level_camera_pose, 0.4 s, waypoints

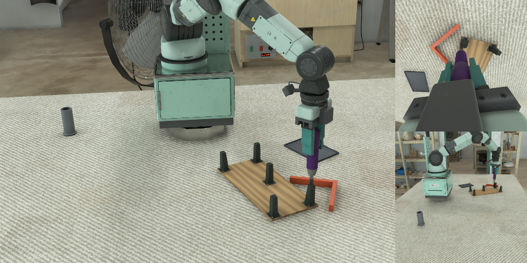R 265 671 1319, 1 100 0, -67 1 -75, 35. Camera 840, -2 42 91, 100 4 0
R566668580501600500433501425035

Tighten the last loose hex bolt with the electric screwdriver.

R566669580501600500433501425000
